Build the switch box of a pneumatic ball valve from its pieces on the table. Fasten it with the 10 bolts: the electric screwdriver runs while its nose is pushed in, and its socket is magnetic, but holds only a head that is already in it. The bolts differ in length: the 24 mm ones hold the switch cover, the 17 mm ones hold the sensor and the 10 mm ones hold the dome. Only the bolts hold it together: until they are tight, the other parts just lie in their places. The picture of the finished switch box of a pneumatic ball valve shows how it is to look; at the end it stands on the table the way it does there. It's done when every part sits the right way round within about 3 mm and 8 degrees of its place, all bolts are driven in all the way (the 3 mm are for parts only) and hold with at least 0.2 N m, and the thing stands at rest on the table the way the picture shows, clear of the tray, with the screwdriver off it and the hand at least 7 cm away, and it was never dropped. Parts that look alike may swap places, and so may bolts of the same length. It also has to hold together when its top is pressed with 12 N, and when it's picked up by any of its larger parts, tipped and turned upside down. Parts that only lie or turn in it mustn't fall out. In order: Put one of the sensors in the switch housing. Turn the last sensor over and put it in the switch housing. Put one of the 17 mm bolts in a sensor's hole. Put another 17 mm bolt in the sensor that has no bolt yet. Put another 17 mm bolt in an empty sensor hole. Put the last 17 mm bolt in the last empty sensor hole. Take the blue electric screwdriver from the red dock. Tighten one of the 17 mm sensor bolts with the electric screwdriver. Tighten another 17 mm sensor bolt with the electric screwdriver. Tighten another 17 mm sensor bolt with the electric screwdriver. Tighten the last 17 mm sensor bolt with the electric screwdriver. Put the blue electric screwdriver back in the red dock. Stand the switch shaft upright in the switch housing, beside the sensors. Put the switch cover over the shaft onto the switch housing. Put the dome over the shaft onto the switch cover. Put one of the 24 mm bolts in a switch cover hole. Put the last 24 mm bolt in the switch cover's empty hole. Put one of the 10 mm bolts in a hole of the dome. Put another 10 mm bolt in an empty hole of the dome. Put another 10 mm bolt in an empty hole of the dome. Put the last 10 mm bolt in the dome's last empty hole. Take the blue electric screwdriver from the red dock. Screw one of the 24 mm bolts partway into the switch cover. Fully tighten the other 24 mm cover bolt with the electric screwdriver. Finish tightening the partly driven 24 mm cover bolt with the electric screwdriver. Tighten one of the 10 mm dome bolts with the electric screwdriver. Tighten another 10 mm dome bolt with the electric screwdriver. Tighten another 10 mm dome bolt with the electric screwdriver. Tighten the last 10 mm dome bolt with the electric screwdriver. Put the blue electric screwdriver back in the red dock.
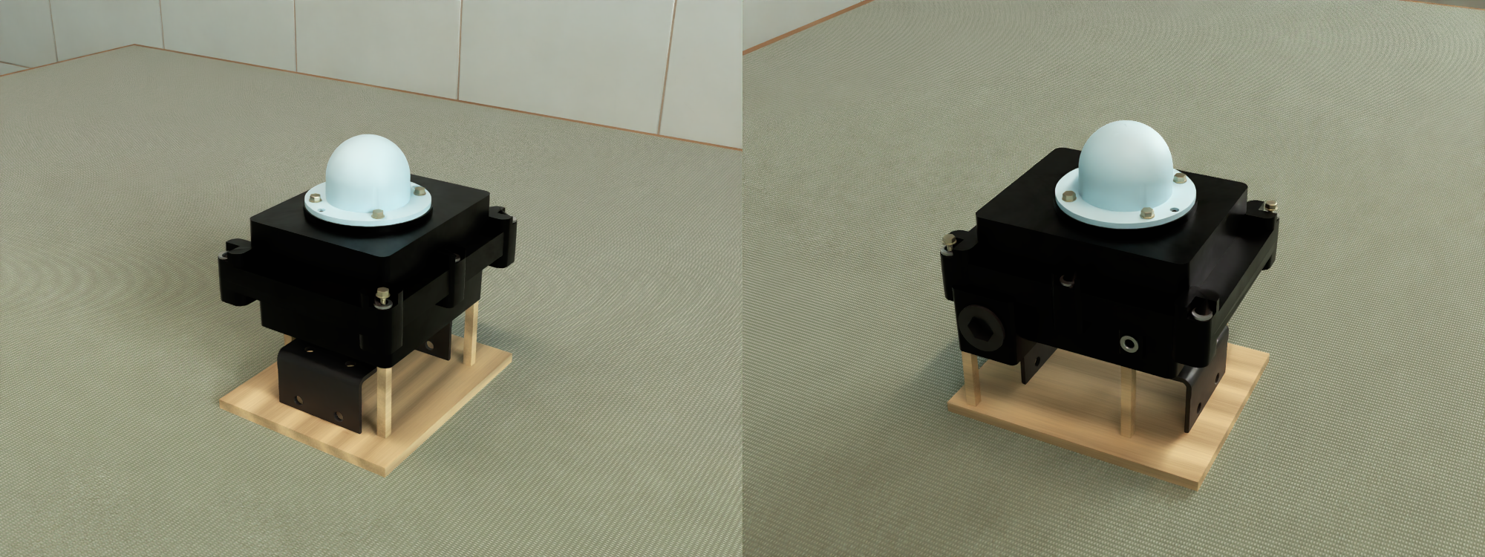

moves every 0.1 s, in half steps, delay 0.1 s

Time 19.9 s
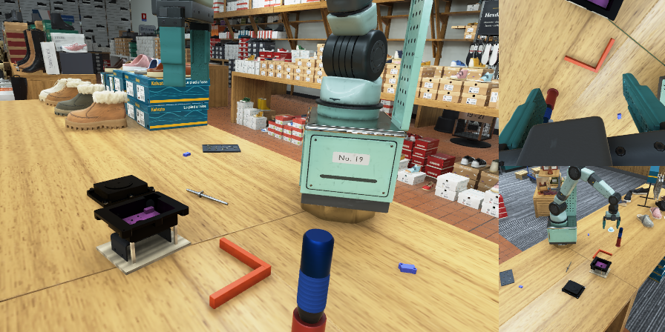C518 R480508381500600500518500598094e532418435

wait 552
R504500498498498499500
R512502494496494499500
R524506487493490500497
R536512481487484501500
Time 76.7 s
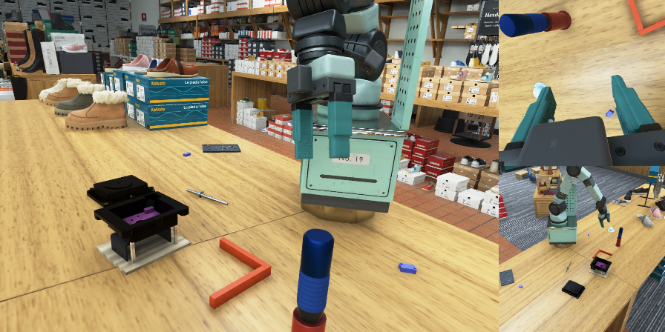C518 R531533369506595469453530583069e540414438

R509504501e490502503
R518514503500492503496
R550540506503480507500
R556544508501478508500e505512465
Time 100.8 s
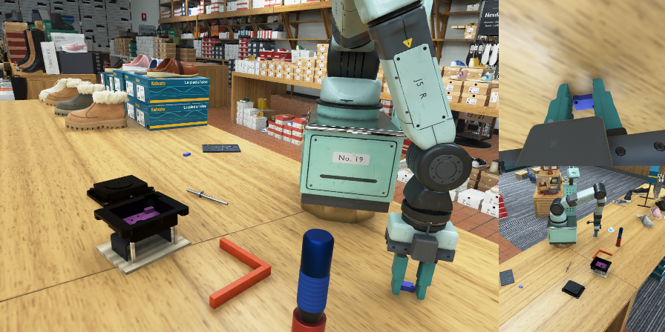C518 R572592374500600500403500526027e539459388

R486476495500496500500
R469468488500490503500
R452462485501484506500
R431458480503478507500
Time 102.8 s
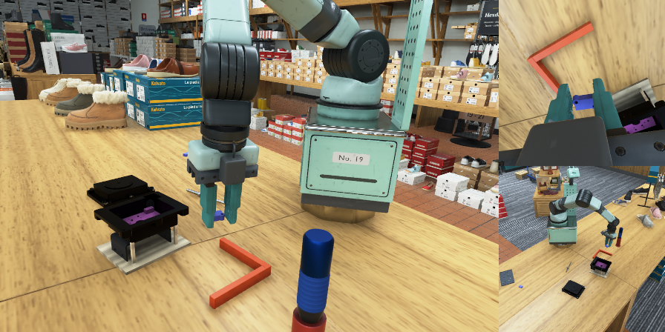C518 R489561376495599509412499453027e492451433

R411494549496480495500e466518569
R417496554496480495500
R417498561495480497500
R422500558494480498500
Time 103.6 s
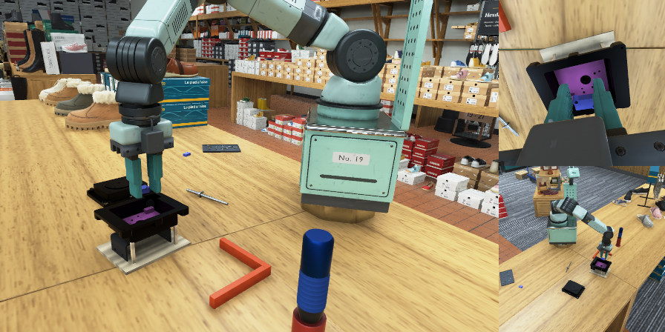C518 R455561399499600502429501429027e481458461

R483520517
R493518507
R498512503
hold
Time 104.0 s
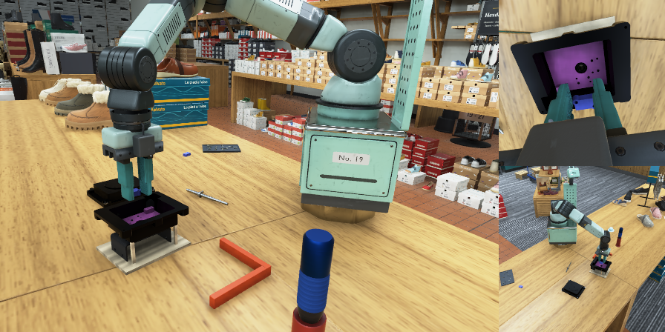C518 R450565403500600500433500426027e480461465

R500502500
hold
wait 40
R500502500500498500500
R501506498
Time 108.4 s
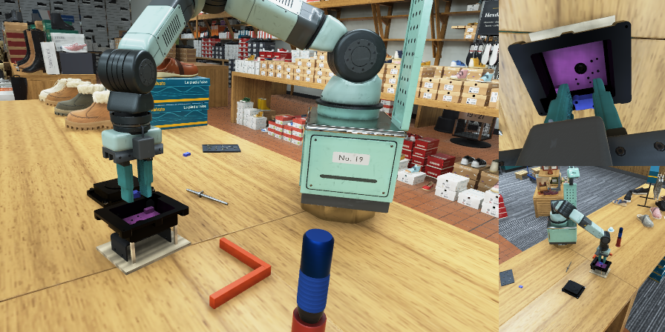C518 R450565403499600500432500426027e479462465

R501510498
R503516500
R503520500500498500500
R503522500
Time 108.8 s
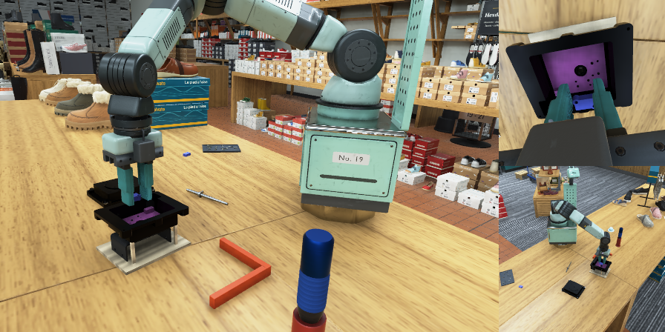C518 R450567403499600500433500426027e479463464

R501520498
R500520500
R500518500
R500516500
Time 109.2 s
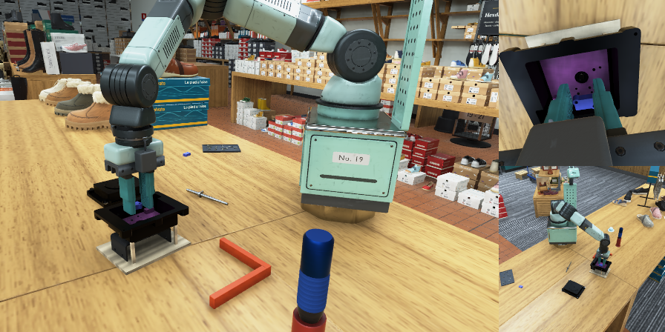C518 R450572403500600500434500425027e478465463

R500514500
R500512500
R500510500
R500510500
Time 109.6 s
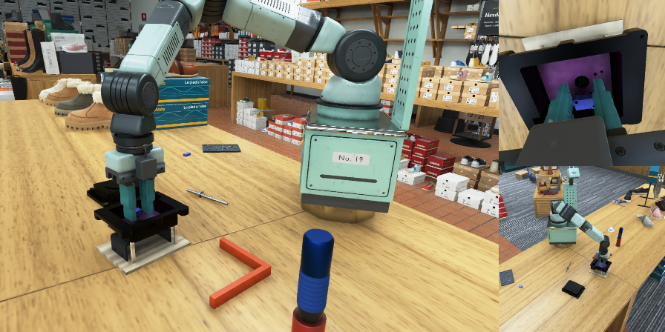C518 R450575403500600500434500425027e477467462

R500508500
R500506500
R500504500
R500504500
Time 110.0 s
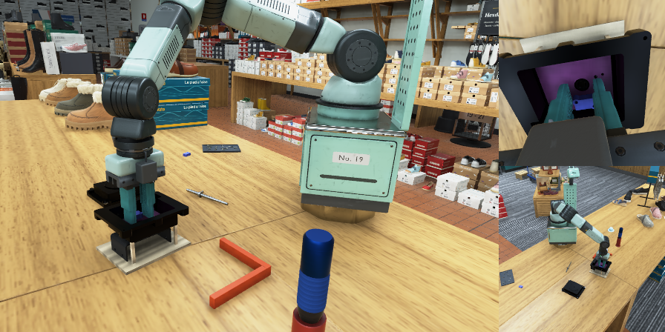C518 R450577403499600500434500425027e477468462

hold
R500502500
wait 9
R500502500
hold
hold
hold
hold
hold
hold
hold
Re528446429
hold
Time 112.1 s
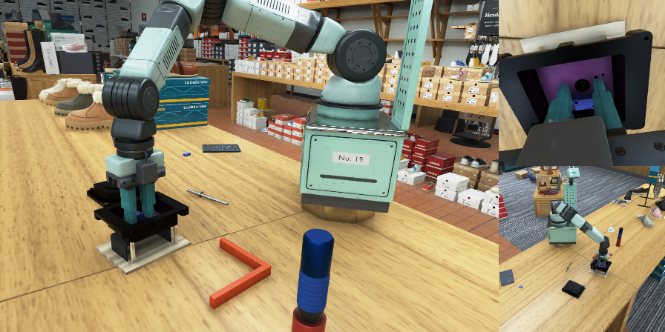C518 R451577403499600500434500425027e477468462

hold
hold
hold
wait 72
R500500500500500500503
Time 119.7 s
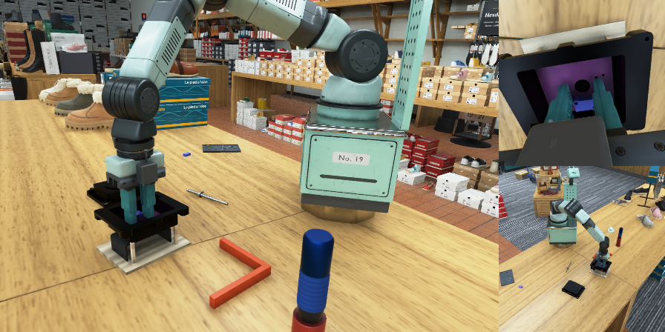C518 R451577403500600500434500425027e481461453

hold
R500498500
R500496500
R500492500
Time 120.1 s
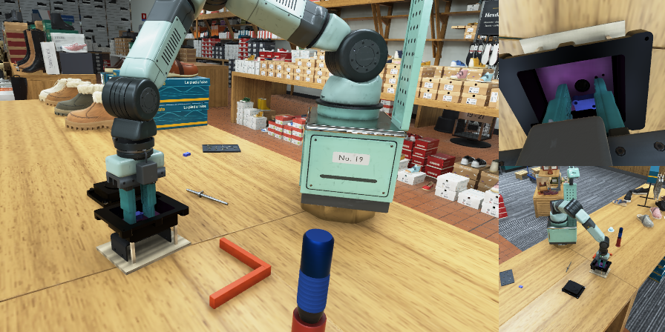C518 R451577403500600500434500425030e481461453

R500484500
R499476502
R496468502500502500500
R494464508500506500500
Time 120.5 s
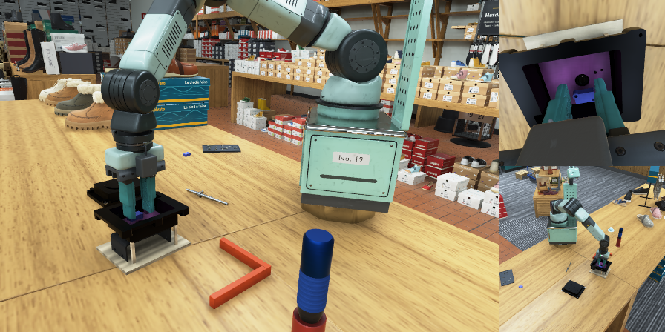C518 R450573403500600500434500425030e482459454

R488464516500512500500
R482468529498518499504
R474478540498526499500
R470486550498532499500
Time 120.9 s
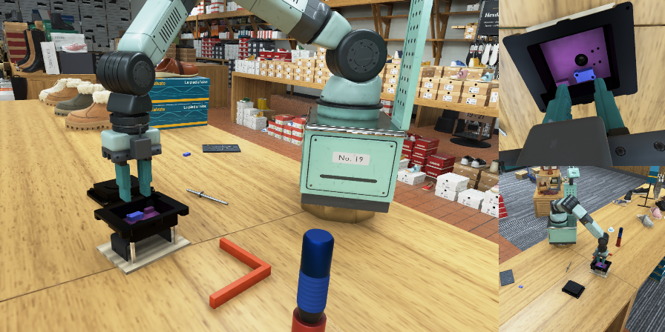C518 R447566408500600499426500433033e483455458

R468492556500534497500
R467494560498536499500
R469496561498538499500
R468498563498538499500
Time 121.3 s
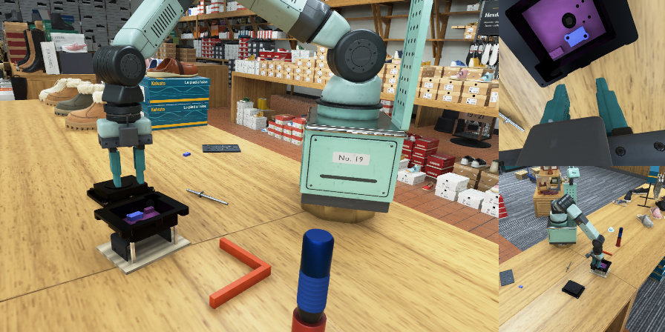C518 R441564419500600498411500454034e484453465

R470498562498536499503
R474500560500536500500
R475500563500536500500
R478500563497536500497
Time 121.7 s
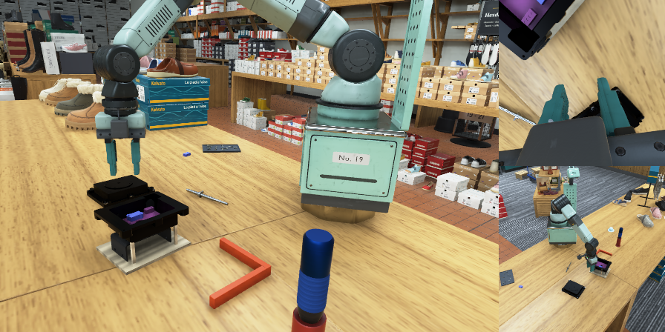C518 R434564433501600498402500480037e484453471

R478502565497536500500
R480504567498536499500
R481504568500538500500
R483504569500538500500
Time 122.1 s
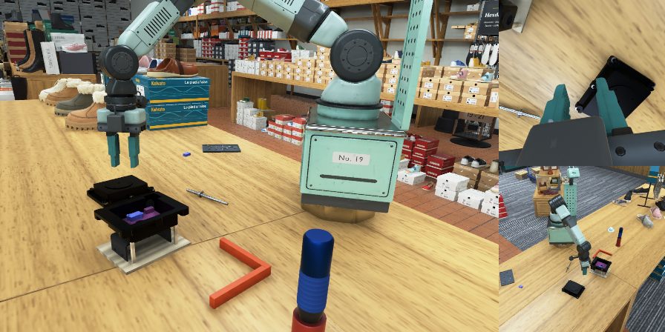C518 R430564445500600496400500503034e484453478

R484502567497536500500
R487504570497536500500
R489506571499536502504
R491506567499536502500
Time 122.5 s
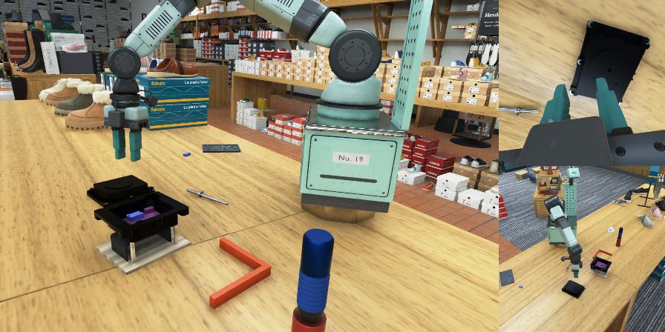C518 R427565461498600495406500534034e485453485

R495506570499538502500
R495506570499538502500
R496508571498536499500
R498508575498536499500
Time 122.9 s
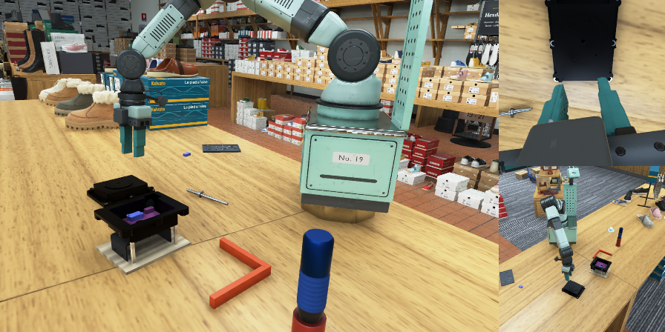C518 R425567476496600495418500558038e487453491

R501506574499536502500
R503506571499536502500
R505508572499536502500
R506510575499538502500
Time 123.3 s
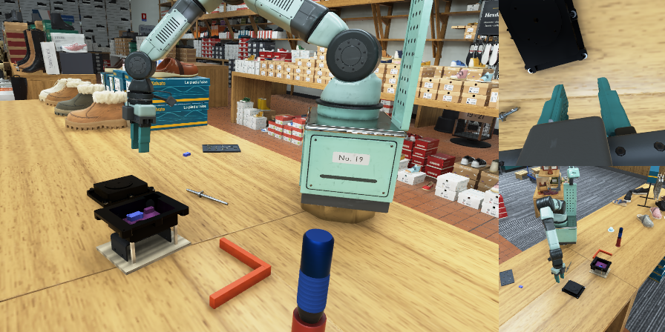C518 R425568492494600495437500578038e489454497

R508512572499536502500
R509514570499536502500
R512514573500538503500
R515514572500538503504
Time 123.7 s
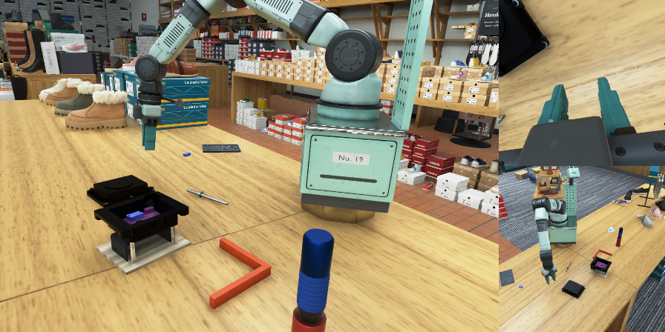C518 R427571507492600496460501592038e490456503

R518514574502536501500
R518512572500536500500
R521514574499536502500
R523516571500536503500
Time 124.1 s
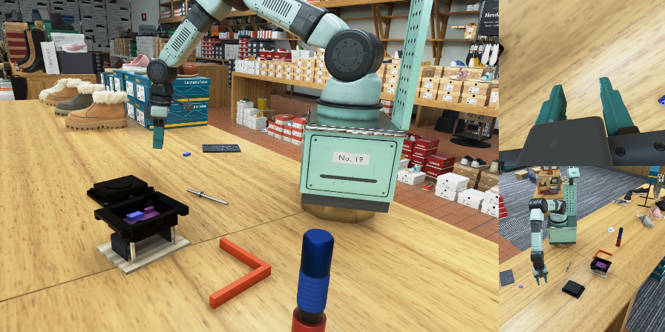C518 R430573521490599498483500599042e492457508

R526516570500538503500
R527516569500538503500
R529516570500536503503
R530518568500536500500
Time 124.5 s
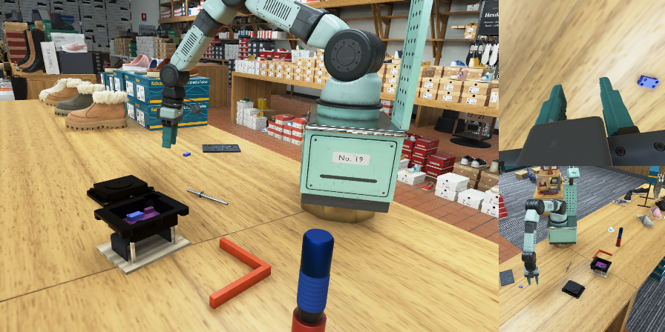C518 R436577537488599502514500599042e495459514

R533520570500538500500
R534522566502536501497
R533518560502532501500
R529518552500528503500
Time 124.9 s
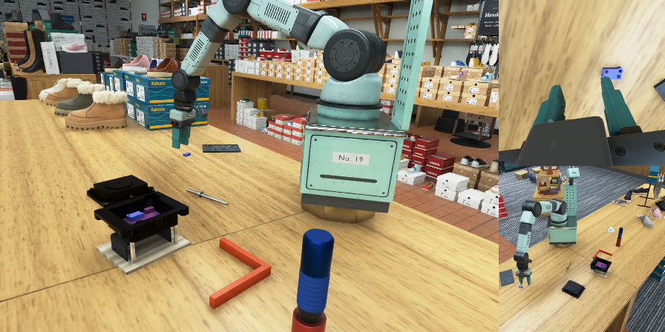C518 R442581550488599505537500593045e497462519

R521514537500520503500
R514510525502512501500
R505504511
R502502504500502500500
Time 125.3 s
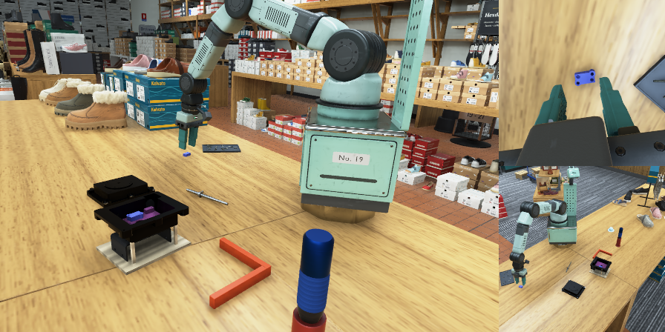C518 R447584559488599507551500586042e498465523

hold
hold
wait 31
R500502500
R500504500
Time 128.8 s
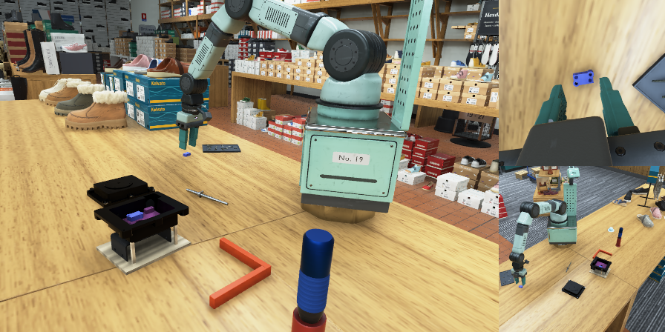C518 R447584559488599507551500586042e498465523

R500510500
R500516503
R500520503500502497500
R500522503
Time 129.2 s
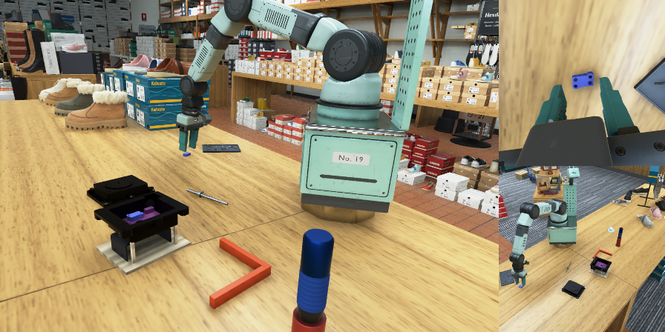C518 R447587559488599507552500586042e498467523

R499520502
R500518500
R498512499
R498510499
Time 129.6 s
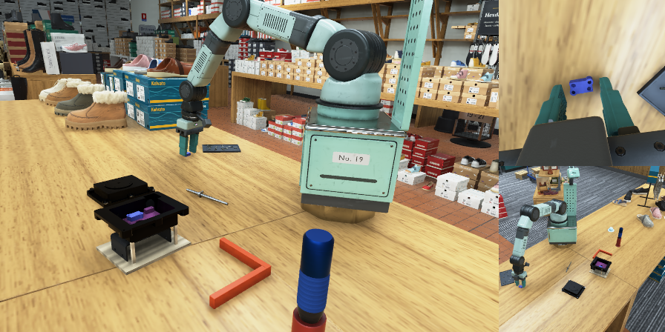C518 R447591560489599507552500585042e497470524

R500506500
R500504500
R500502500500502500497
hold
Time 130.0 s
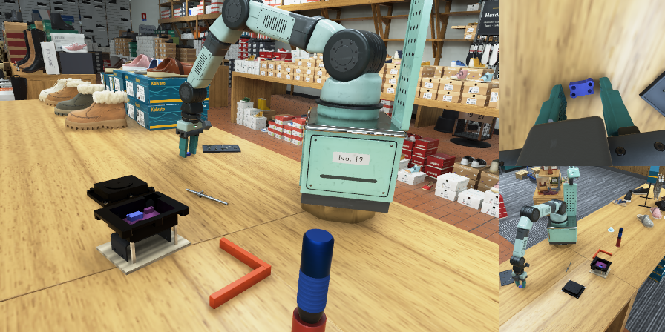C518 R447592560489599507552500585042e496471524

hold
R500500500500500500497
hold
R500500500500500500497
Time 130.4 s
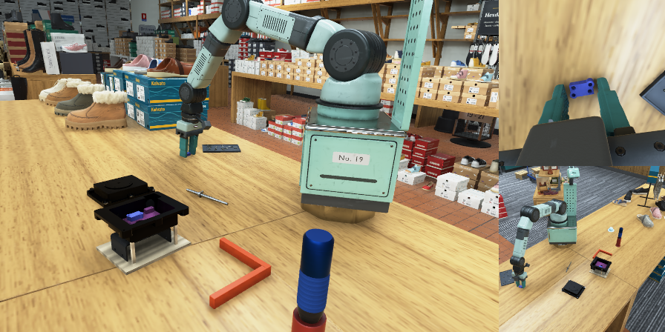C518 R447592560489599507553500585037e496472524

hold
R500500500500500500497
hold
R500500500500500500497
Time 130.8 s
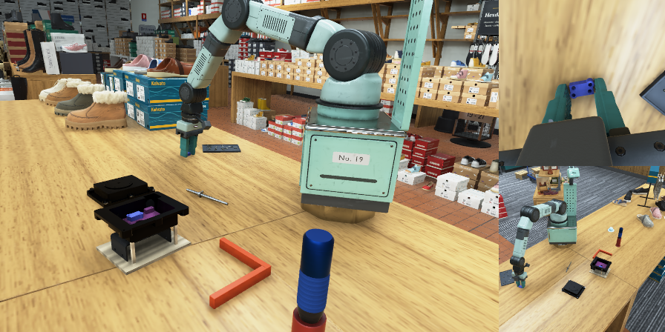C518 R447592560489599507553500585031e496472524

hold
R500500500500500500497
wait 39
R500498500
R500494497500498500500
R497488490498498499500
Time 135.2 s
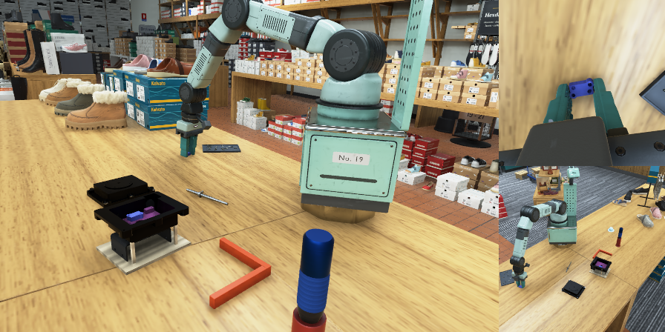C518 R447592560489599507553500585029e496472524

R492480477496496495500
R487472459494492491500
R484466440493490485500
R483464424489488480500e481482464
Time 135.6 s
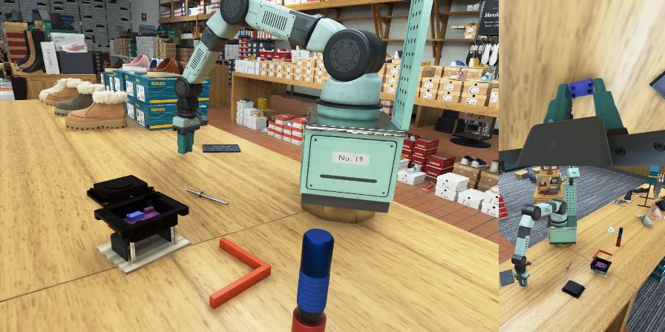C518 R445587553493600504549500587029e495469521

R482466411489486477500
R484470405487486476500
R489476401489488475500
R493478397487488474500
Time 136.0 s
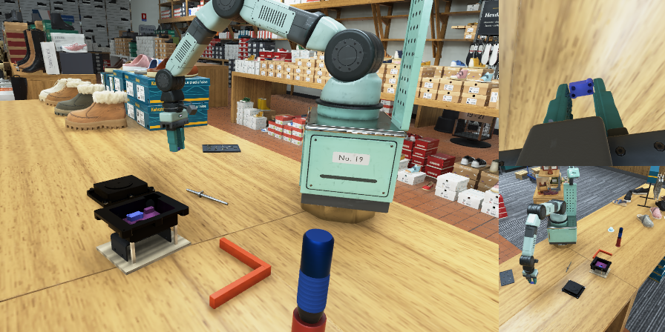C518 R442580534510599496540500591029e490465512

R497482397488488472500
R501484395488490472500
R505488393489490470500
R508490395491492471500
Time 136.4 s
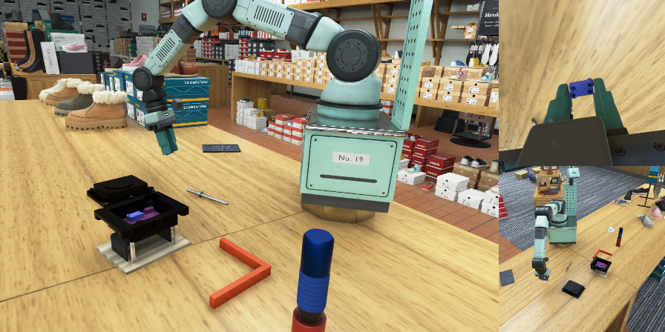C518 R442576512530595490533500594029e484467502

R513494396491492471500
R518498395489494470500
R523502399489494470500
R527506396490496469500
